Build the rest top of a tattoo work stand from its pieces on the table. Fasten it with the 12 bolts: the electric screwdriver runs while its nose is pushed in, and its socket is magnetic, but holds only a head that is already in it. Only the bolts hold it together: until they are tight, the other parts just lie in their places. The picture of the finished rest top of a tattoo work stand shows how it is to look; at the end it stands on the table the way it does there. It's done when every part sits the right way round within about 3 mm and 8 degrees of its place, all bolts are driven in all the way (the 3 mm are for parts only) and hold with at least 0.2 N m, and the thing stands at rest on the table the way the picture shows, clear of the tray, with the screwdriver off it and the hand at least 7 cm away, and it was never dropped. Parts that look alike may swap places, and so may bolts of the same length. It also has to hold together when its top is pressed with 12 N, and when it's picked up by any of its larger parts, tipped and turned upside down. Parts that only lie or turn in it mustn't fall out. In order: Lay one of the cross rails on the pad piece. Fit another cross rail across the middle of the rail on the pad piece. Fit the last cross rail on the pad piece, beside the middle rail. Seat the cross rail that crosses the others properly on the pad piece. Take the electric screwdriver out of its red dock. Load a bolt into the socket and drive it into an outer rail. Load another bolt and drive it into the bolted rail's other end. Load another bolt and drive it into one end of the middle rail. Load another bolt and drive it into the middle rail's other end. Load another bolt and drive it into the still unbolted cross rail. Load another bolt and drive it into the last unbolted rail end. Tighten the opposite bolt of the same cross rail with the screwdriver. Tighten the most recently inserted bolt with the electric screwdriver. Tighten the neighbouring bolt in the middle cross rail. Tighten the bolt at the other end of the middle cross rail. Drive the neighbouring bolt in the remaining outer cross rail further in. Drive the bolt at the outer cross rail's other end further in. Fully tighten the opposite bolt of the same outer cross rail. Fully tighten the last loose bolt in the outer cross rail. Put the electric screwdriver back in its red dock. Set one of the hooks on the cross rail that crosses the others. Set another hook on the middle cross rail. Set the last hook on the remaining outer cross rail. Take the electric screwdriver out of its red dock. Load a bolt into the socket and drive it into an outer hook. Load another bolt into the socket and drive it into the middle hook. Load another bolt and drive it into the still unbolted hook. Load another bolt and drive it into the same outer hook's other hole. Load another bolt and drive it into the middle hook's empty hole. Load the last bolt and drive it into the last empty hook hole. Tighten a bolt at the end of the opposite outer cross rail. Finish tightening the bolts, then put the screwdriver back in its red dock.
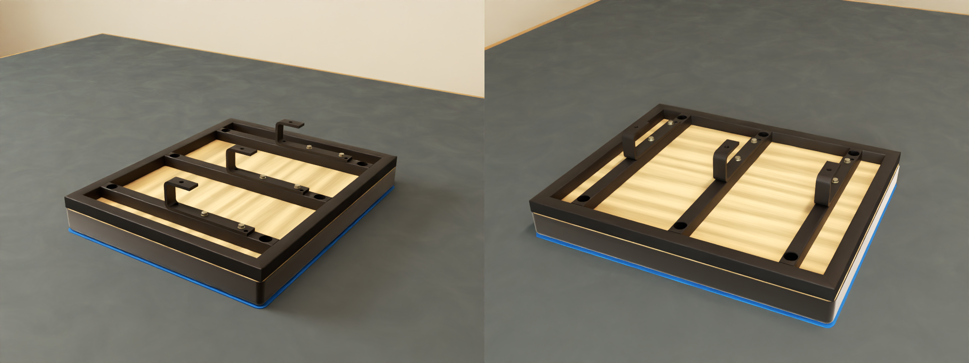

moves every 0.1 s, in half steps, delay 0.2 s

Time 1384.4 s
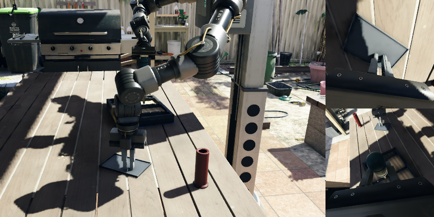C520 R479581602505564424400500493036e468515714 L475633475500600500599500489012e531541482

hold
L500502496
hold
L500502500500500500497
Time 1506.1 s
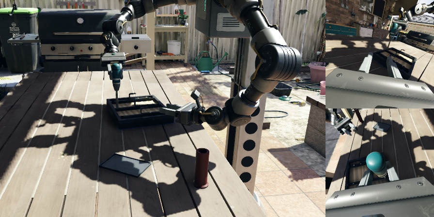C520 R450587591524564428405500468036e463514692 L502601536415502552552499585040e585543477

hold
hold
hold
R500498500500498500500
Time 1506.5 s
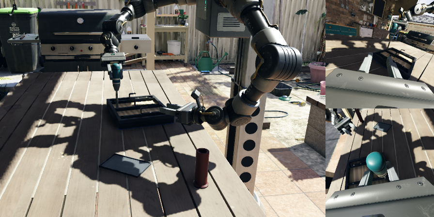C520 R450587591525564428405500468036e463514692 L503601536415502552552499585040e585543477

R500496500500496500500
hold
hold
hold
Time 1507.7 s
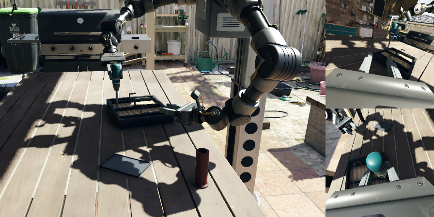C520 R450587591526564428406500466036e462514691 L503601536415502552552499585040e585543477

R500490500
R498500500500500500500
hold
hold
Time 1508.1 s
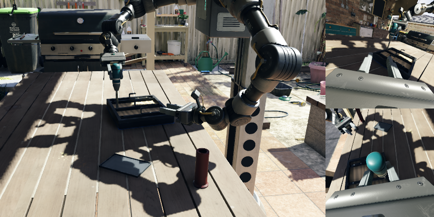C520 R449587591526564428406501467036e462514691 L502601536415502552552499585040e585543477

hold
hold
hold
hold
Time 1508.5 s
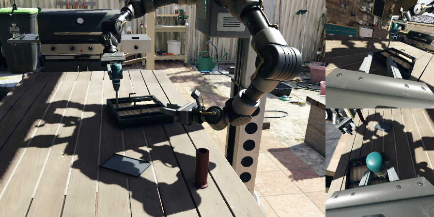C520 R450587591526564428406500466036e462514691 L503601536415502552552499585040e585543477

R500498500
R500488500
R500484500
R498484500
hold
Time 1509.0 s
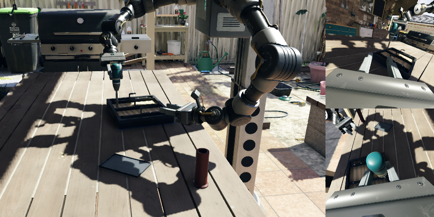C520 R450586591526564428406500466036e462513691 L502601536415502552552499585040e585543477

R500496500
hold
hold
hold
hold
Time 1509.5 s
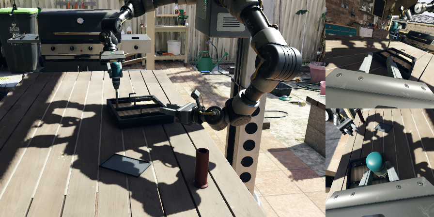C520 R449585591526564428406501466036e462513691 L503601536415502552552499585040e585543477

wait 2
R500496502
R500490502
R500480500
R500462500
R502448498
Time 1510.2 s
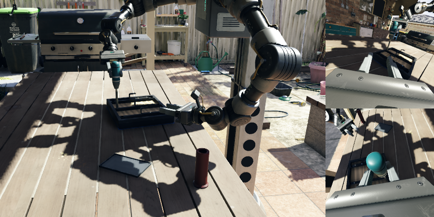C520 R449583591526564428406500466036e462512692 L502601536415502552552499585040e585543477

R503436492
R511442473
R522458443
R532478416
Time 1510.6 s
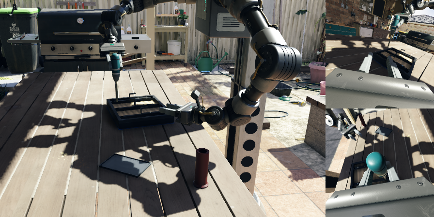C520 R450573589526564428406500466036e461506692 L503601536415502552552499585040e585543477

R536492402
R535504406500500502500
R529518431
R518532460
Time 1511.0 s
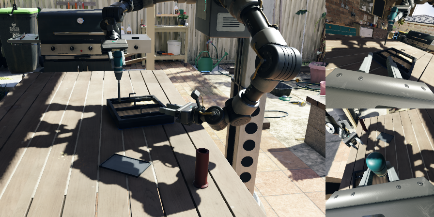C520 R457571571526565428406500466036e461506678 L502601536415502552552499585040e585543477

R507544485
R500544498
R498536502
R500522500
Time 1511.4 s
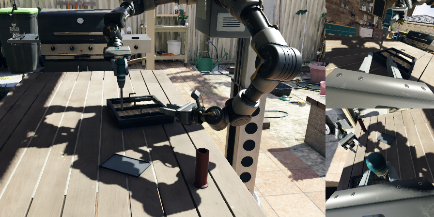C520 R459578566526565428406500466036e462511672 L503601536415502552552499585040e585543477

R502510500
hold
hold
hold
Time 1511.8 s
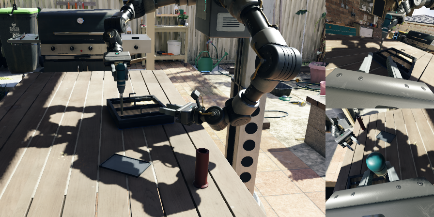C520 R459582566526565428406500466036e463513671 L503601536415502552552499585040e585543477

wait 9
R500500502
R500504502
R500510502500500498500
R500510502
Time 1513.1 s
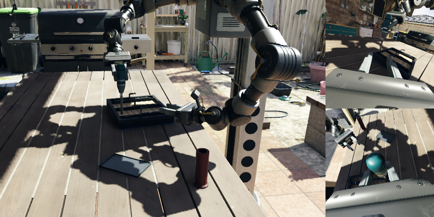C520 R459582566526565428406500466036e463514671 L503601536415502552552499585040e585543477

R500508502
R502506502
R502506500
hold
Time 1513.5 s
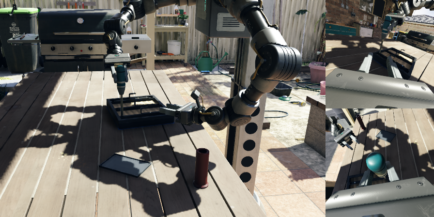C520 R458584566526565428406500466036e463515671 L503601536415502552552499585040e585543477

hold
hold
hold
hold
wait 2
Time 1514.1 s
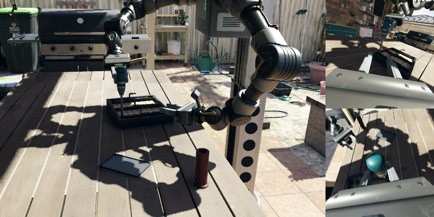C520 R459584566526565428406500466036e463515671 L503601536415502552552499585040e585543477

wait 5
R502500502
R502494502
R502494502
R500494500
R500498500
R500500500
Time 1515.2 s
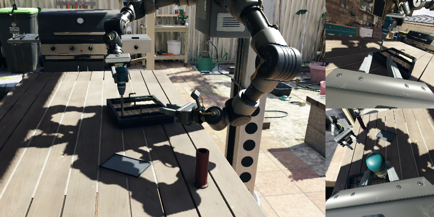C520 R459584566526565428406500466036e463515671 L503601536415502552552499585040e585543477

R500502500
R500504500
hold
R502504502
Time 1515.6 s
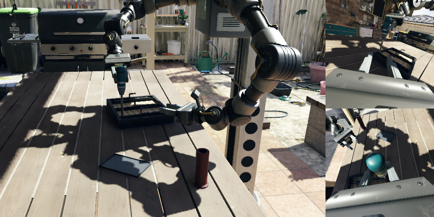C520 R459584566526565428406500466036e463515671 L503601536415502552552499585040e585543477

hold
hold
hold
hold
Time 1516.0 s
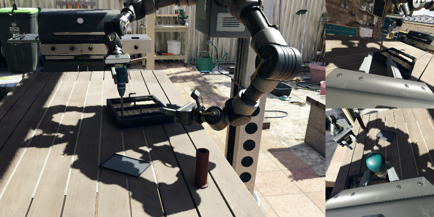C520 R459585566526564428406500466036e463516671 L503601536415502552552499585040e585543477

R500502502
R500512502
R500514502
hold
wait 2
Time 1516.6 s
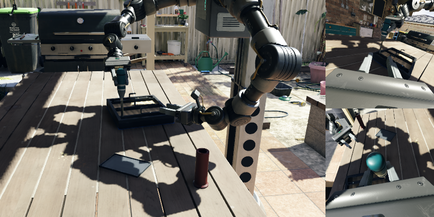C520 R459587566526564428406500466036e464517670 L503601536415502552552499585040e585543477

hold
hold
hold
hold
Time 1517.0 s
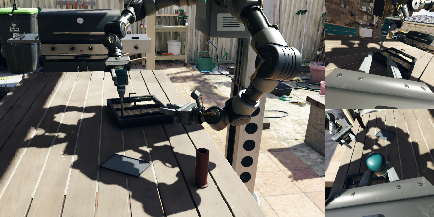C520 R459587566526564428406500466036e464517670 L503601536415502552552499585040e585543477

hold
hold
R500500502
R500502502
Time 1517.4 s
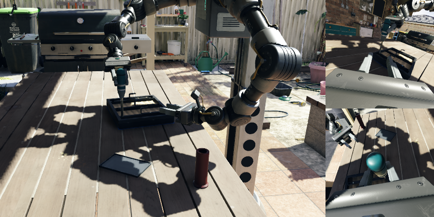C520 R459587566526564428406500466036e464517670 L503601536415502552552499585040e585543477

R502504502
hold
hold
hold
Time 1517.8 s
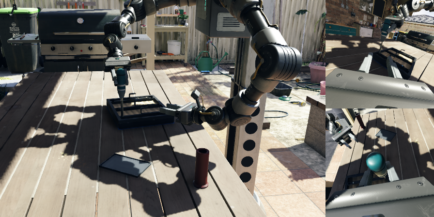C520 R459587566526564428406500466036e464517670 L503601536415502552552499585040e585543477

R500502500
hold
hold
hold
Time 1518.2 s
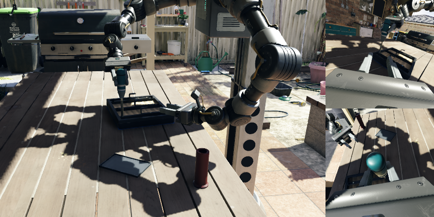C520 R459587566526564428406500466036e464517670 L503601536415502552552499585040e585543477

hold
hold
R502500502500498500500
R502496502500490500500
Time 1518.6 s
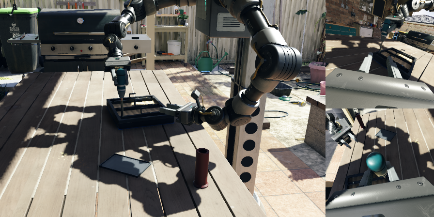C520 R459587566526564428406500466036e464517670 L503601536415502552552499585040e585543477

R502492502500486498500
R500492500502490498500
hold
hold
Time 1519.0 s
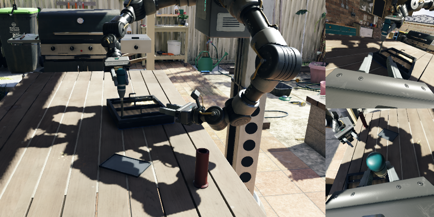C520 R459587566531564430408500460036e464516668 L502601536415502552552499585040e585543477

hold
hold
R500502500
R502512500
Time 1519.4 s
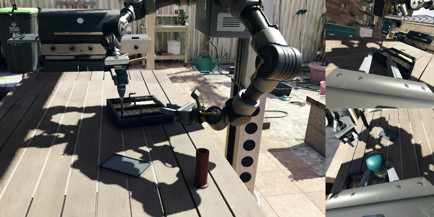C520 R459586566531564430408500460036e464515668 L503601536415502552552499585040e585543477

R502516502500502500500
R502502502
R500490502
R500490500502502498500
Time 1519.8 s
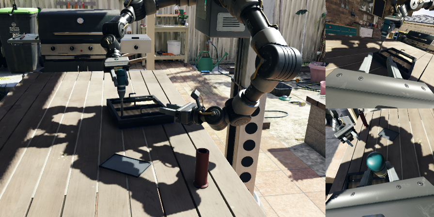C520 R459587566530564429408500461036e464516668 L503601536415502552552499585040e585543477

R500492500
hold
hold
hold
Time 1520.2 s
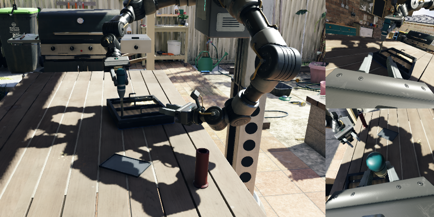C520 R459586566530565430408501462036e464515668 L502601536415502552552499585040e585543477

hold
hold
hold
R502508502
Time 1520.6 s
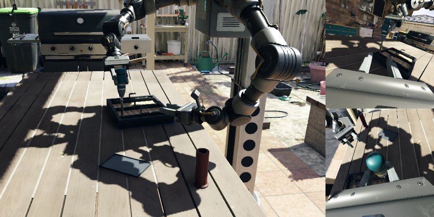C520 R459586566530565430408500461036e464515669 L502601536415502552552499585040e585543477

R502518502500502500500
R502510502
R500492502500502498500
R500488502500502498500
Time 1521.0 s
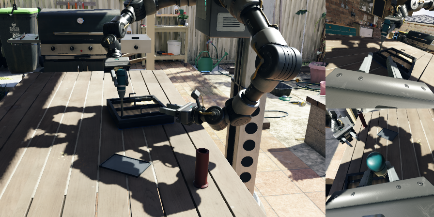C520 R459588566529565429407500462036e464516668 L503601536415502552552499585040e585543477

R500492500
hold
hold
R502496502500502500500
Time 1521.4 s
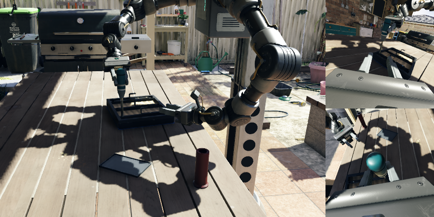C520 R459586566529564429407501463036e464516669 L502601536415502552552499585040e585543477

hold
hold
hold
hold
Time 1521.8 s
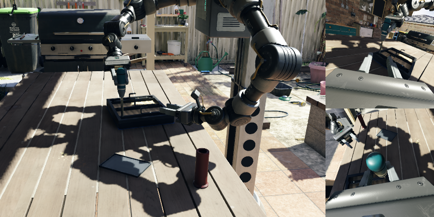C520 R459586566528565429407500464036e464516670 L502601536415502552552499585040e585543477

R502506502
R500518502
R500512502
R500492502500502498500
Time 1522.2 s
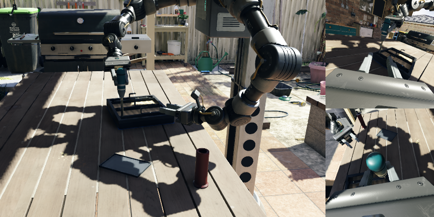C520 R459588566528564429407500464036e464517669 L503601536415502552552499585040e585543477

R500488500
R500492500
R502492500500502500500
hold
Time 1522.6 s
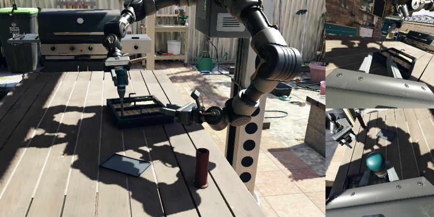C520 R459587566527564428406501465036e464517670 L502601536415502552552499585040e585543477

hold
hold
hold
hold
